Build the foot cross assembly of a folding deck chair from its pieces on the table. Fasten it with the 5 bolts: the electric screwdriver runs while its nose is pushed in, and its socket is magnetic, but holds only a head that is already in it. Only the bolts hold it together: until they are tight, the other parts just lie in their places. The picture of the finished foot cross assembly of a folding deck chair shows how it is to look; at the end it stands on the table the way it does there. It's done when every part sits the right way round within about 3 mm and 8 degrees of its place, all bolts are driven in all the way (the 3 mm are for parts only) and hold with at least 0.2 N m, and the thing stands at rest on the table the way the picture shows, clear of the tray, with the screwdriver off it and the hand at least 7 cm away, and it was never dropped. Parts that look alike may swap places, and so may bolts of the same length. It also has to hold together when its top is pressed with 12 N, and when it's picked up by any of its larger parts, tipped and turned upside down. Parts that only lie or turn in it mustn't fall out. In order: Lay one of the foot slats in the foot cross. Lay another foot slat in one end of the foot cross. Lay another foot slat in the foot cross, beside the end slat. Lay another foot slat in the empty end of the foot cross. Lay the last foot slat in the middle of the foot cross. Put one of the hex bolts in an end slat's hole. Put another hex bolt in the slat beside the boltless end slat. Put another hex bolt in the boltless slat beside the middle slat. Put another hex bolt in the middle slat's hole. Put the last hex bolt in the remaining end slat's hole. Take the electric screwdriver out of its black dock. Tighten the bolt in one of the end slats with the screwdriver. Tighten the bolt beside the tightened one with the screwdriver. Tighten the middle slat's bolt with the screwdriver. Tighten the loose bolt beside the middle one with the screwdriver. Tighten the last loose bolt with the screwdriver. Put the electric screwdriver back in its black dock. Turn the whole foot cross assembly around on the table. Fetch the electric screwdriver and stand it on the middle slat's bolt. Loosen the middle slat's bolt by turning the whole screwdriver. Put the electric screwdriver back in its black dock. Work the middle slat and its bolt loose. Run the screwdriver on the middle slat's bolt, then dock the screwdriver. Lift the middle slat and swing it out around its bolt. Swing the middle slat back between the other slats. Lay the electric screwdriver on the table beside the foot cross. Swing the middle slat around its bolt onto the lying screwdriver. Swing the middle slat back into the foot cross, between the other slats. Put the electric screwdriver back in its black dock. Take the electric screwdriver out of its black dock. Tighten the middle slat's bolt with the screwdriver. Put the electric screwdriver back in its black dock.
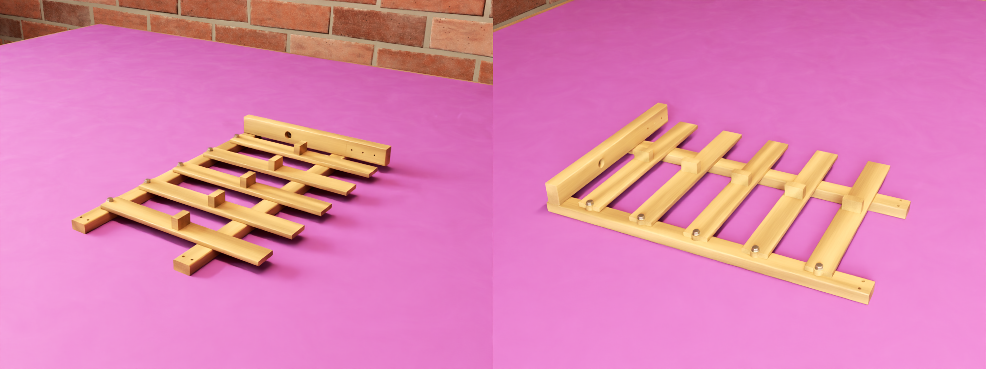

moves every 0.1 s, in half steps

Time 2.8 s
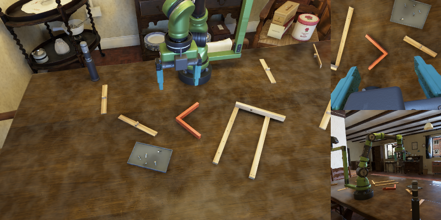C548 R510612378500600500401500486094e530556454

hold
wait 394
R497502503500502500500
R490506507500506500500
R480514516500512500500
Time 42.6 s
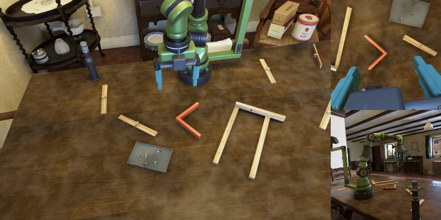C548 R509613379500600500401500490094e529556454

R467524526500518500500
R449536534500526500500
R441544539500532500460
R435548544500534500460
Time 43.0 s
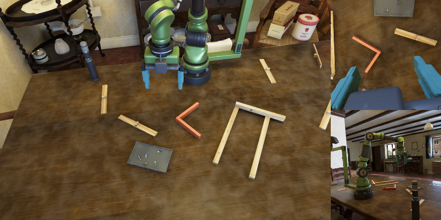C548 R498621387500600500401500511094e528555458

R433548549500536500460
R433548549500536500500
R432546547500536500460
R428546548500536500460
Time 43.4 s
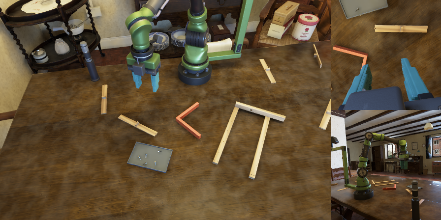C548 R482632398501600500407501538046e526555460

R429546550501534501473
R432544547501534501500
R435542544500536500500
R435546547500536500500
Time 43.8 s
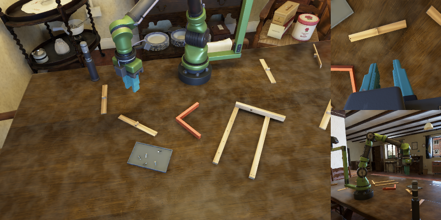C548 R467642409501600500421500562026e522556458

R433550549500536500500
R435550547499536501500
R433548546500536503500
R435548547501536501500
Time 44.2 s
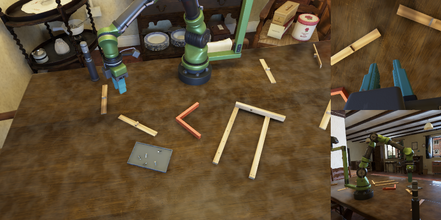C548 R452653419500600500441500581026e514559453

R436548546500536500500
R436544546500534500500
R435542547500534500500
R435546547499534501500
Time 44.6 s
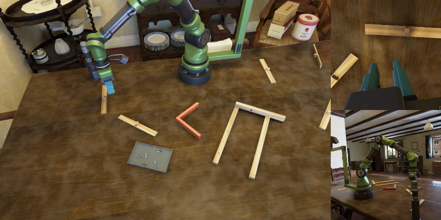C548 R438663430501600500465500594026e504565449

R439552546500532503500e453538476
R449556536501528501500e456544467
R462558524500520500500e463544469
R475550518499512501500
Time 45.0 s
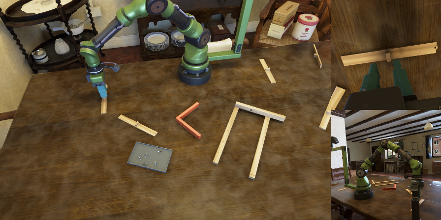C548 R428676437501600500483500599026e493575443

R487540509500506503500
R494532503500504500500e488518487
R499524501
R500514500e499510487
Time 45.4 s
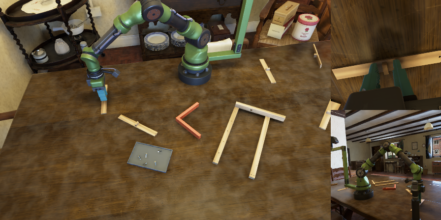C548 R427682438501600500486500599026e490579440

R500508500
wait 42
R500500500500500500474
hold
hold
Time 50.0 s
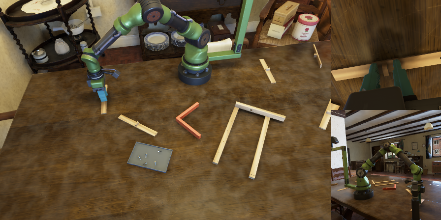C548 R427683438500600500486500599026e490580439

hold
hold
hold
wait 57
R500498500
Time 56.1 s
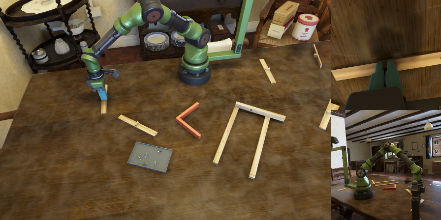C548 R427683438500600500486500599007e490580439

R500492500
R504482499500498500500
R514466492500496500500
R530456485500494500500
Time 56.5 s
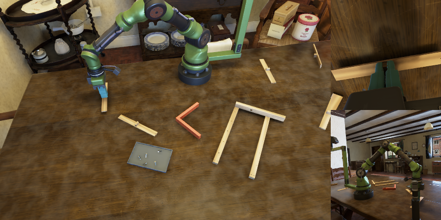C548 R429677437500600500484500599007e492577440

R553458472500490500500
R572466463500486500500
R585480456500484500500
R591492454501484499500
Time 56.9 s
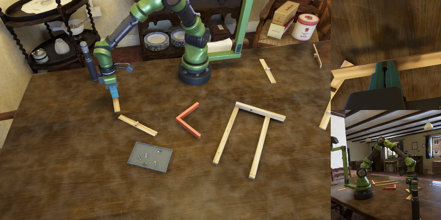C548 R446671428500600500473500596007e505568441

R594496454501484499500
R592496455500484500500
R591496456500482500500
R589498455500482497500
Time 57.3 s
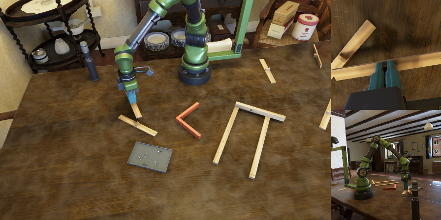C548 R466670418499600500461500592007e518562444

R591498454500484497500
R592498452500484500500
R592498452500482500500
R592498452501482499500
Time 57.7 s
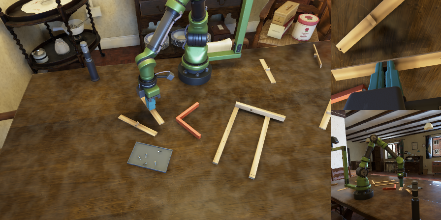C548 R486670408500600500449499586007e528559446

R591500454499484499500
R591498454499484499500
R592496452500484500500
R592496452500482500500
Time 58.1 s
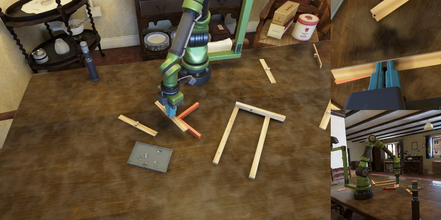C548 R507669397499600500439499579007e535559447

R591496454500482500500
R589496455500484497500
R591496454500484497500e536510486
R592496452500482500500
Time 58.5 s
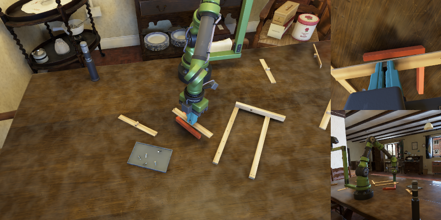C548 R527668387500600501429500570007e542560444

R594496454500482500500
R592496455499484499500
R592498455499484499500
R591502454500482500500
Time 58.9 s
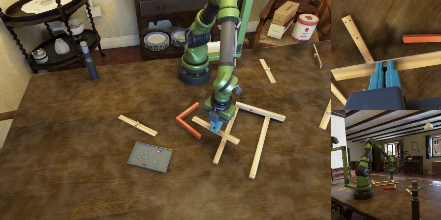C548 R548668377500600501420499560007e550564440

R589504452500482500500
R588508454499484499500
R582516459499484499500
R573526464499486499500
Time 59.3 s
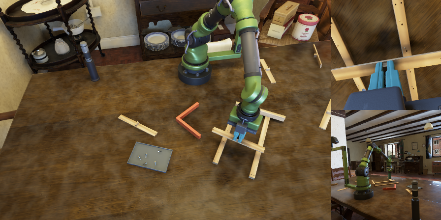C548 R566671367500600501413500549007e557570433

R559534472499488499500
R540534482500492500500
R520528489
R509520495
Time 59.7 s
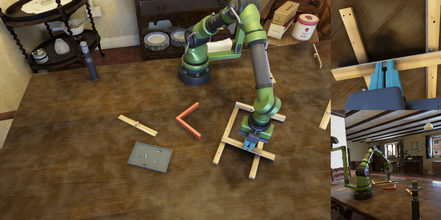C548 R574677364500600501411499545007e562577428

R503510497
R501504499
hold
hold
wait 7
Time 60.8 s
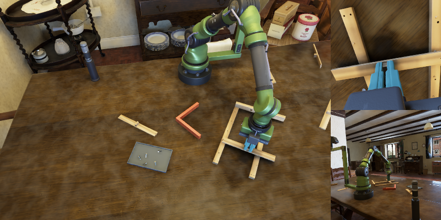C548 R574678363500600501411500545007e563578427

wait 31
R500502500
hold
R503504500
R503506500500498500500
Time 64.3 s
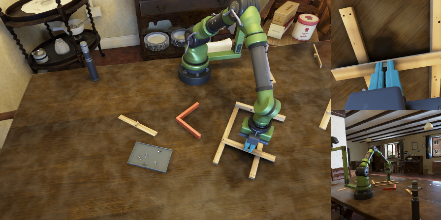C548 R575679363500600501411500545007e563578427

R501508499
R501508499
R501506499
R500506500
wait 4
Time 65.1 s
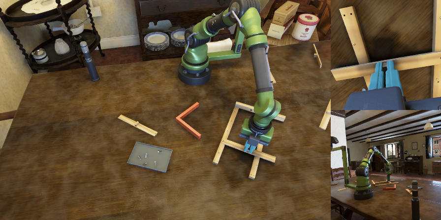C548 R575680363500600500410500545007e563579426

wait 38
R501506501500500500519
hold
hold
hold
hold
hold
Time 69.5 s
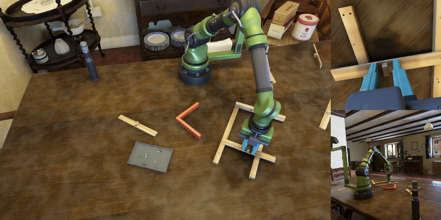C548 R575680363500600500411500545026e563579426

hold
hold
hold
hold
hold
hold
hold
hold
hold
hold
hold
R500504500500500500500
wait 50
R499502501
R499496501
R494488503
